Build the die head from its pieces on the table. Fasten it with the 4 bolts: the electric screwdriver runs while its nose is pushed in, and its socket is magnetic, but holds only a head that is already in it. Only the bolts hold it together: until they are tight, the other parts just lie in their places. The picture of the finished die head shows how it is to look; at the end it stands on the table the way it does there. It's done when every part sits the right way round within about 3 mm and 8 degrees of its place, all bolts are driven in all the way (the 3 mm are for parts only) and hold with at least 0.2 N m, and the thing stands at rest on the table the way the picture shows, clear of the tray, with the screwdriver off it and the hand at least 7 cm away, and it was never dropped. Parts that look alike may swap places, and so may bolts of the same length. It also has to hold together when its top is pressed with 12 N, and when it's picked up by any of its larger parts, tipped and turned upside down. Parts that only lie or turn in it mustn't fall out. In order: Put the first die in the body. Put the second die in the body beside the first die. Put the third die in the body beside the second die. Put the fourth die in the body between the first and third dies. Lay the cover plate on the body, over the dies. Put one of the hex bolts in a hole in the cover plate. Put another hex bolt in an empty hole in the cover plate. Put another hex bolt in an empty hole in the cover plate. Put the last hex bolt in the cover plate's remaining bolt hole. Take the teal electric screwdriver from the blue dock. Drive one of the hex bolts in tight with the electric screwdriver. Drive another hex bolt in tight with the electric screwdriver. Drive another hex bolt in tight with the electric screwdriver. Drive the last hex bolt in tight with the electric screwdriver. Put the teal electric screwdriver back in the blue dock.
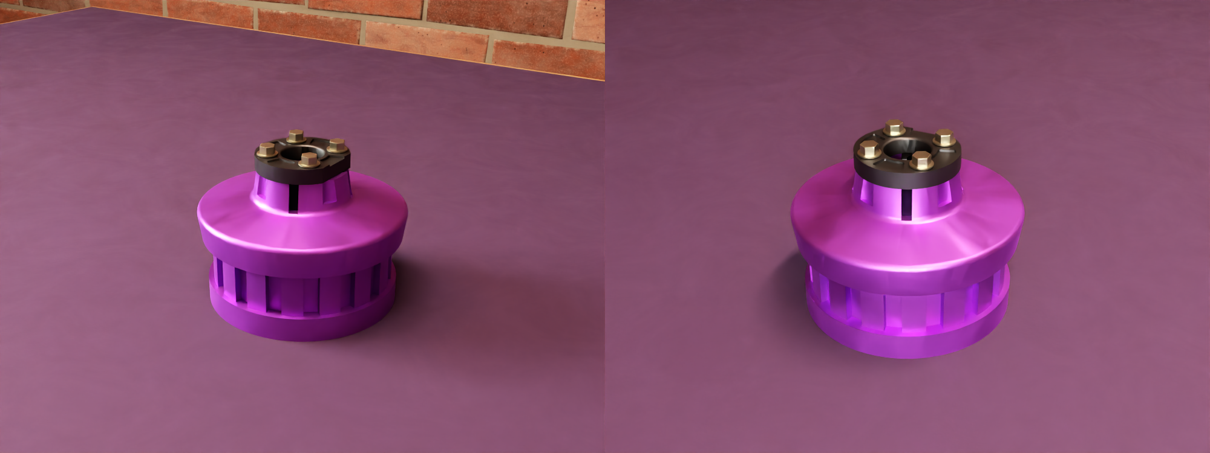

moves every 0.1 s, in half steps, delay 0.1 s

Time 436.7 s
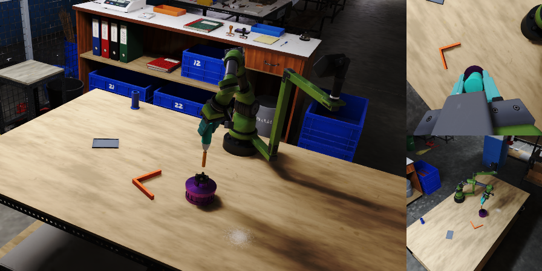C528 R514670576477591533582499558038e538617635

R502518496
R500512500
hold
R498500501
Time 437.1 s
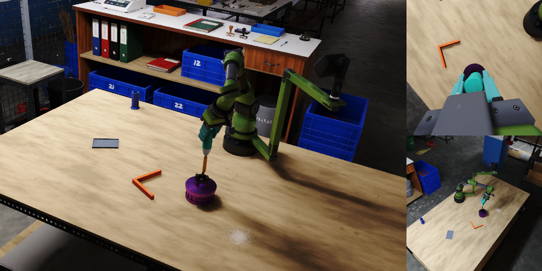C528 R515673575477591533581499558038e537618633

hold
hold
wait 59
R497500499
R495502499
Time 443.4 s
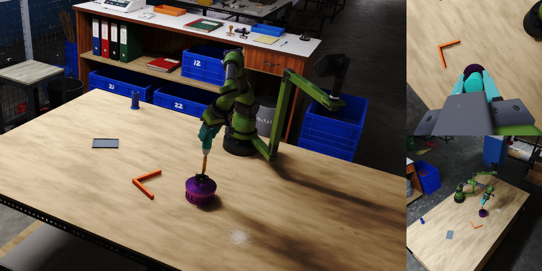C528 R514674575477591533581499558038e537618633

R497504499
R500506500
R500508500
R500506500
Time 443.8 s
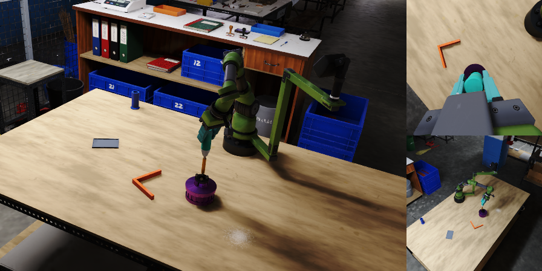C528 R514675575477592533581499558038e536618633

R500508500501500502500
R500508500
R498508501
R498510501
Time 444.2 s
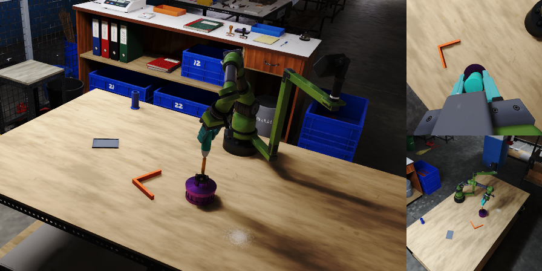C528 R514675575477591533581500558038e536619633

R500510500
R500510500
R498510501
hold
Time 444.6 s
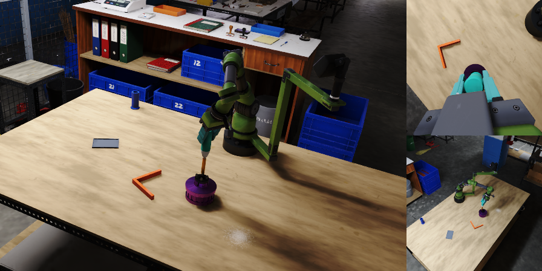C528 R514676575477591534581499558038e536619633

hold
R495512503
hold
hold
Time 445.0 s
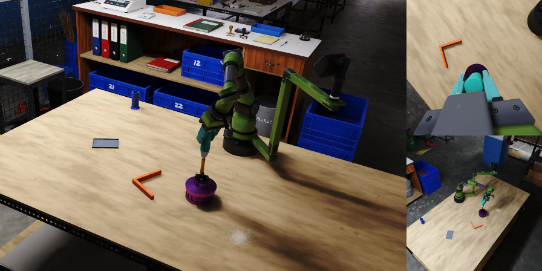C528 R513676575474591533582502558038e536618633

R504514500
hold
R493514504
hold
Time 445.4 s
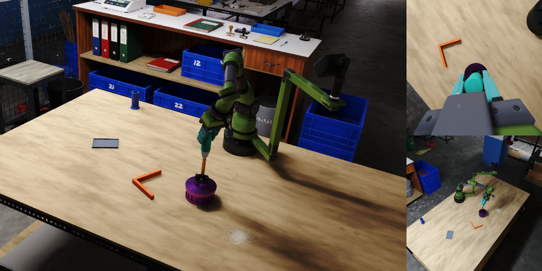C528 R513676574475592532581502558038e536618633

R507516503
R506516499
hold
hold
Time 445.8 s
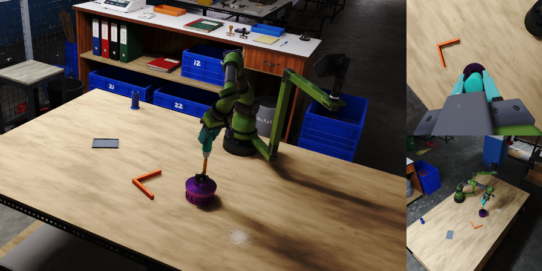C528 R514676574476592532581501558038e536619633

hold
hold
R505518497
hold
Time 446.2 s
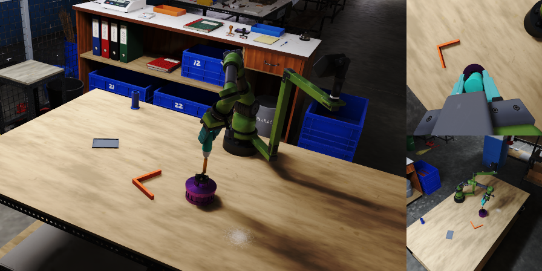C528 R514676574477592532581501558038e536618633

hold
R504518507
hold
R497498499499500503500
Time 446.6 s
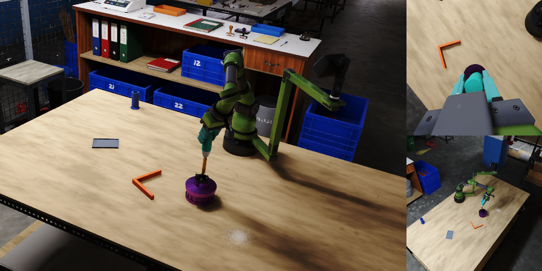C528 R515676574477591533581500558038e537619633

R495498508504500502500
R501504506505500497500
hold
hold
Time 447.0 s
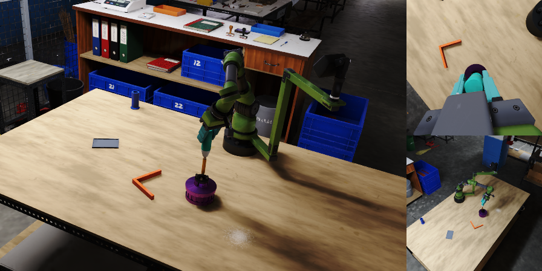C528 R514675575475591533581501558038e537618633

hold
hold
R501504502501500497500
R501500502
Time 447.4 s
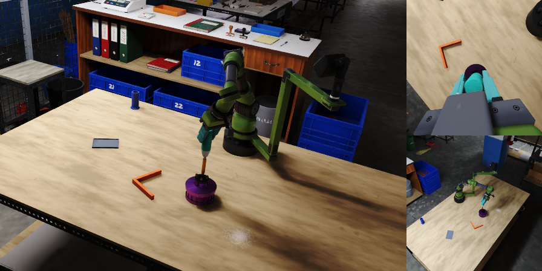C528 R514675575475591533581501558038e537618633

R504498502
R502496503501498497500
R500494504500498496500
R499494503
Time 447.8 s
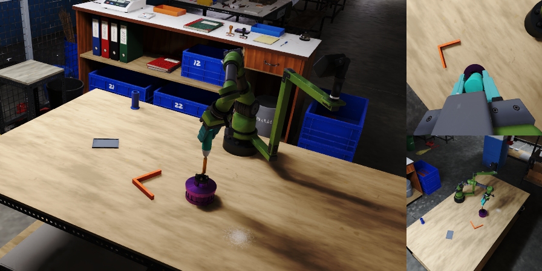C528 R514675575477592533581499559038e537618633

R501496502499500498500
R501498502
hold
hold
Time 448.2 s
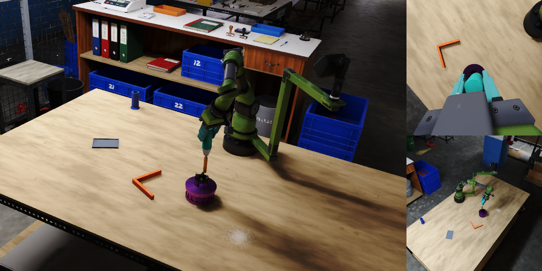C528 R514674576478592533581498559038e537618634

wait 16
R497498499
R493498500
R490498499
R493500500
R497504499
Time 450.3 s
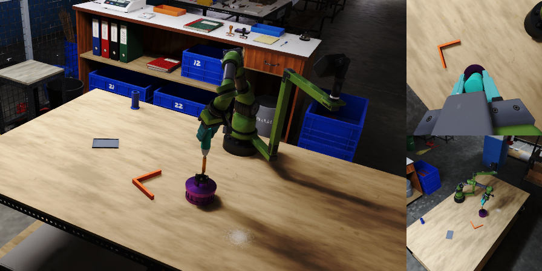C528 R513674576478592533581499559038e536618634

R500508500
R500508500
R500508500
R500508500
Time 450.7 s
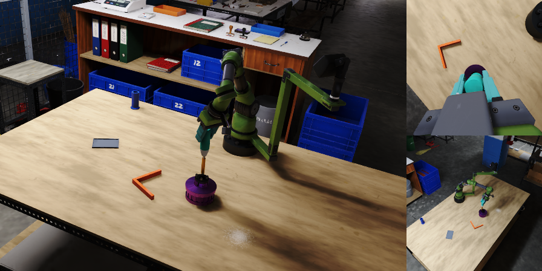C528 R512675576478592532581499559038e536618634

R500508500
R500510500
hold
R500504500
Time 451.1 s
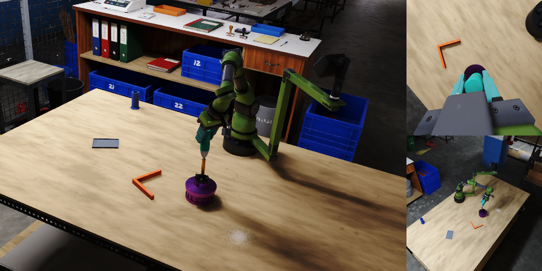C528 R512676576478592533581498559038e536618634

R500506500
hold
R500506500
R500506500
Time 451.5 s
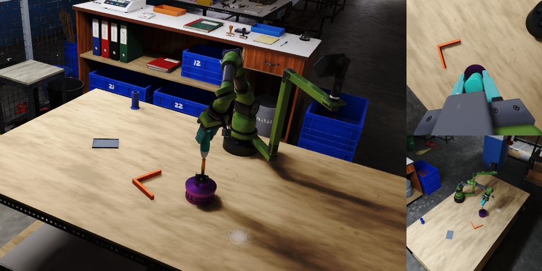C528 R512676576478592533581499559038e536618634

hold
R500506500
hold
R500508500
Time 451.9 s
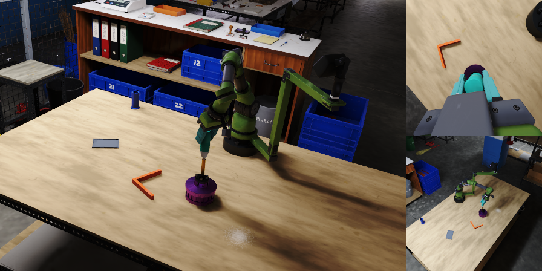C528 R512677576478592533581499559038e536618634

hold
hold
R500506500
hold
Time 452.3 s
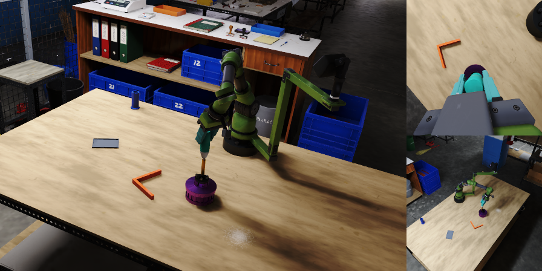C528 R512677575478592533581499559038e536618634

hold
R498506501
hold
R498506501
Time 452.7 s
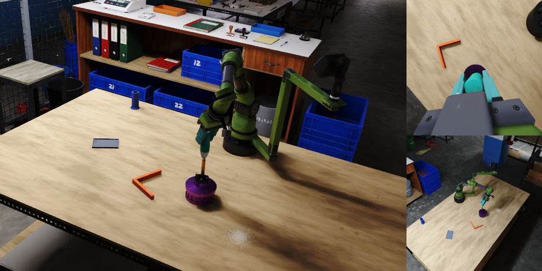C528 R512677576478592533581499559038e535618634

hold
R500506500
hold
R500506500
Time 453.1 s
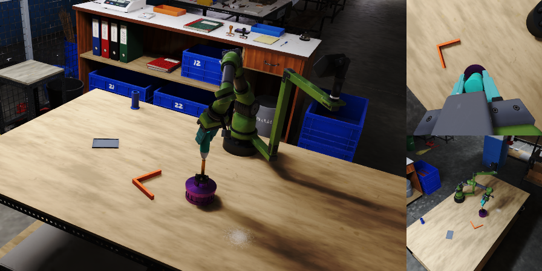C528 R512677576478592532581499559038e535618634

hold
hold
R500506500
hold
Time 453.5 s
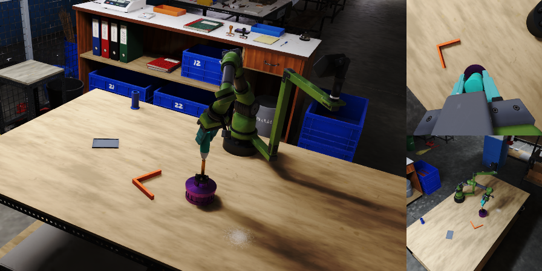C528 R512678576478592533581499559038e535618634

R500506500
hold
hold
R498506501
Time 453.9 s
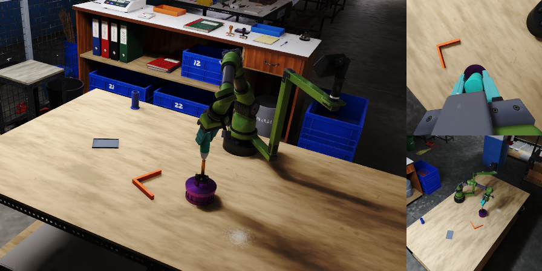C528 R512678576478592533581499559038e535618634

hold
R500506500
hold
R500508500
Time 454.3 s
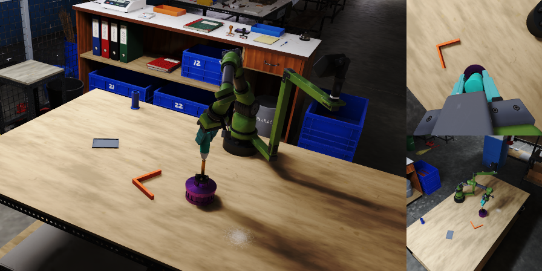C528 R512678576478592533581498559037e535618634

hold
hold
hold
R499508498
hold
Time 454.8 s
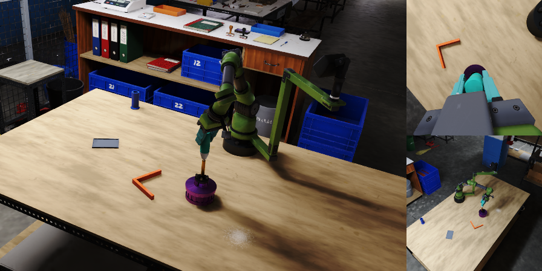C528 R513678576478592533581498559037e535618634

hold
hold
hold
hold
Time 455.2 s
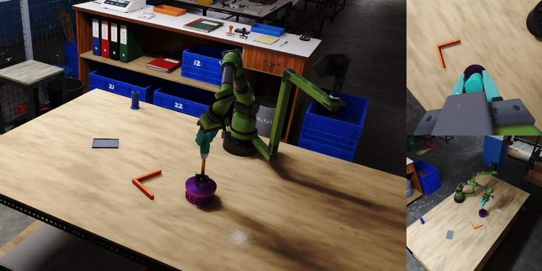C528 R512678575478592533581498559037e535619633

hold
hold
hold
hold
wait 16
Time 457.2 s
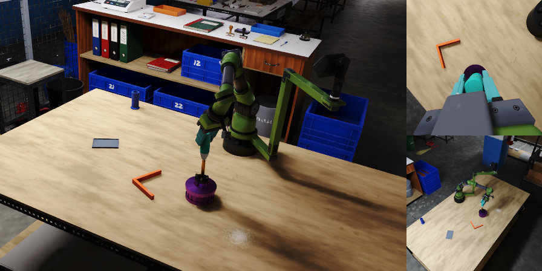C528 R512678575478592533581498559037e535619633

hold
hold
hold
hold
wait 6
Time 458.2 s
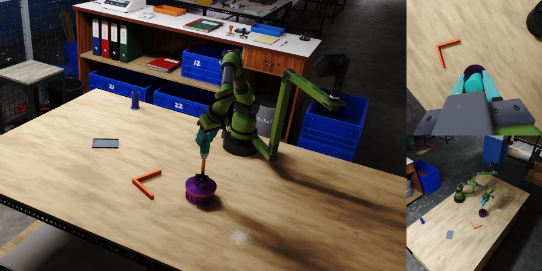C528 R512678575478592533581498559037e535619633

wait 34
R500504500
R500498500
R500490500
R500482500
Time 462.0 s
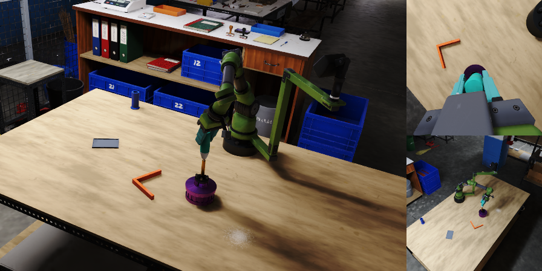C528 R512677575478592533581498559037e535618634

R501474495
R502472487
R500482477499500503500
R500492465
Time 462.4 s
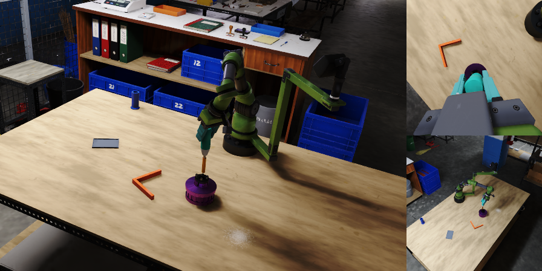C528 R513673574478592532581499559037e536619633

R501498462
R499502471
R499502482499498503500
R499504494
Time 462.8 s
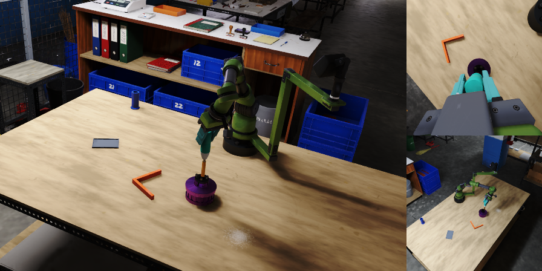C528 R512673566476592532581500559037e537624625

hold
hold
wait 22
R499500498
R498504497
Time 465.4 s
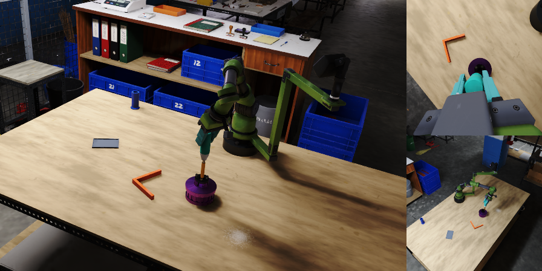C528 R512673566476592532581501559037e537624625

R499506498
R500506500
R501506502
R501506502
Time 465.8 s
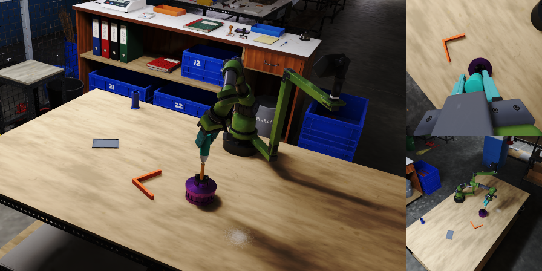C528 R512675566476592532581501559037e537624625

R500504500
R500502500
R500504500
hold
R500506500
hold
R500506500
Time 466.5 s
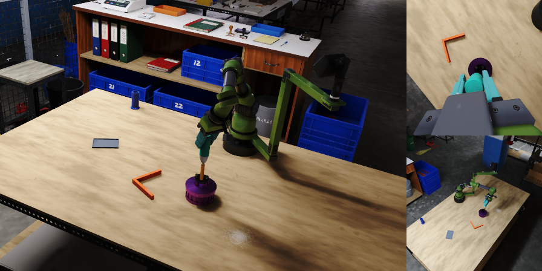C528 R512676566476592532581501559037e537624625

R500506500
R500508500
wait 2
R499506498
hold
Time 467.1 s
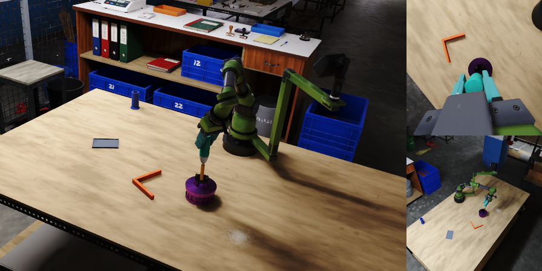C528 R512676566476592532581501559037e536624625

R500506500
hold
R498508501
hold
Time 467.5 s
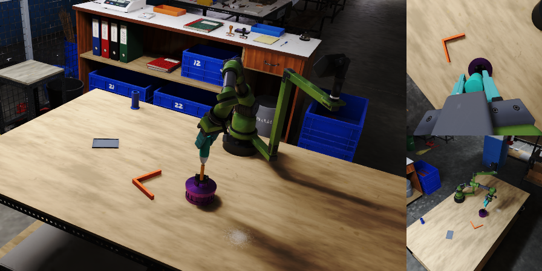C528 R512676566476592532581501559037e536624625

R500506500
hold
hold
hold
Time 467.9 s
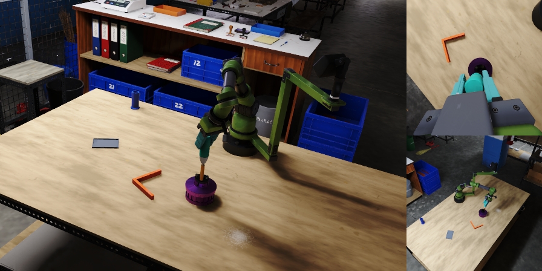C528 R512677566476592532581501559037e536624625

R500508500
hold
R500508500
hold
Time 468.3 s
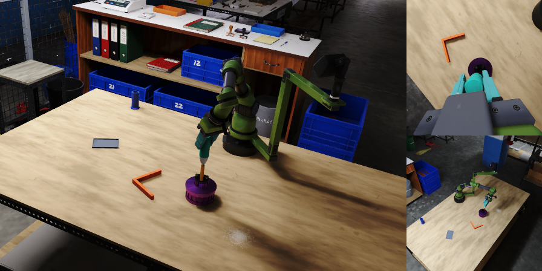C528 R512677566476592532581501559037e536624625

R500508500
hold
R500508500
hold
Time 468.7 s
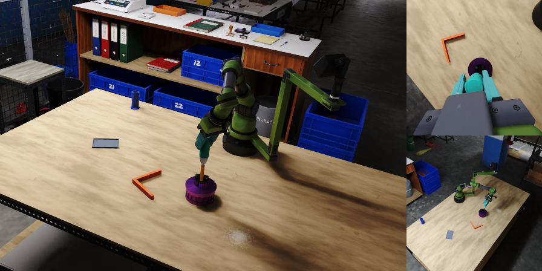C528 R512677566476592532581501559037e536624625

R500508500
hold
R500508500
hold
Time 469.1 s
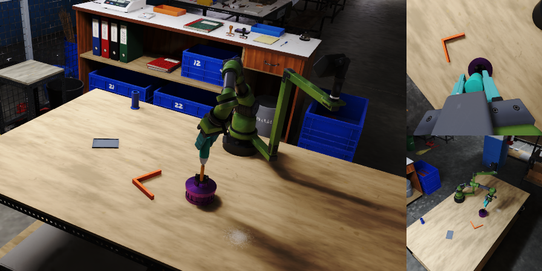C528 R512677566476592532581501559037e536624625

hold
hold
R499508498
hold
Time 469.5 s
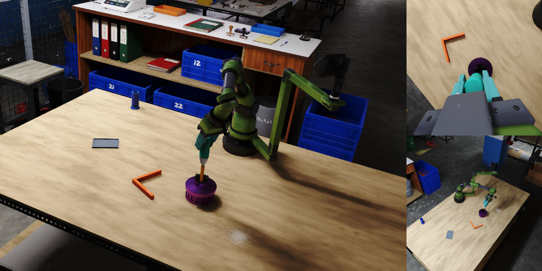C528 R512678566476592532581501559037e536624625

hold
R500508500
hold
R499508498
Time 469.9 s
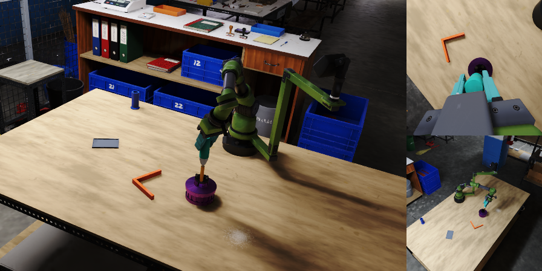C528 R512678566475591532580501560037e536624625

hold
hold
hold
hold
hold
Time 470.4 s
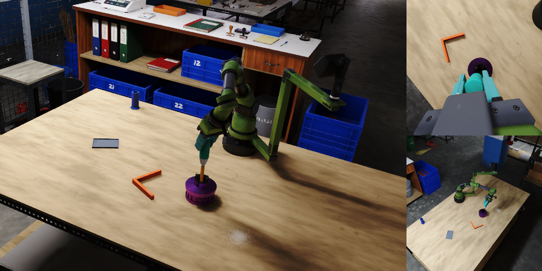C528 R512678566476591532581500559037e536624625

R500508500499500498500
hold
hold
hold
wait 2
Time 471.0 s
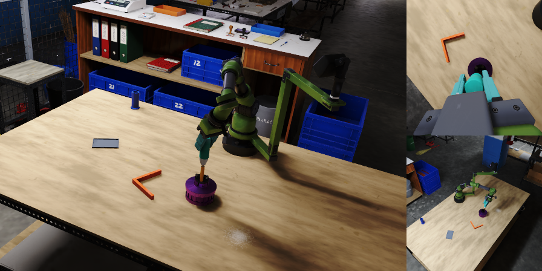C528 R512678566476592532581500559037e536624625

hold
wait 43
R499506498
R500504500
R500498500
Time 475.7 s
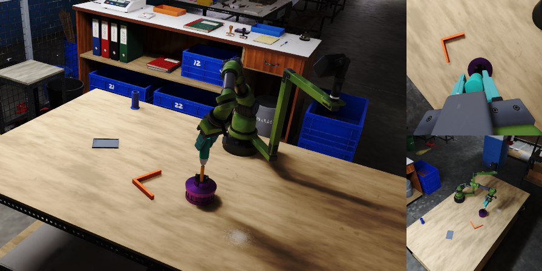C528 R512678566476592532581500559037e536624625

R500490500
R503484501
R504474502
R508472505
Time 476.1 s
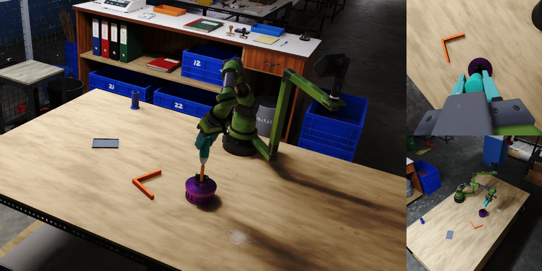C528 R512676566476592532581500559037e536624625

R516482511e501490513
R525492518
R523498519
R517500513
